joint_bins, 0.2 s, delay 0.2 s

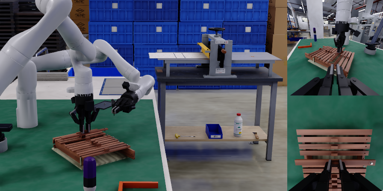R joints 22 41 -38 100 31 50 51, 377 1 101, 0 0 -100, 82 57 0, 17. L joints -34 84 -55 70 -11 84 117, 500 172 126, -46 -87 -17, -89 45 5, 6. Camera 585 -1731 669, 2 97 -24, 100 -2 0

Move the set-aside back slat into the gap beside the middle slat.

128 128 128 128 128 128 128 33 128 128 128 128 128 128 128 15
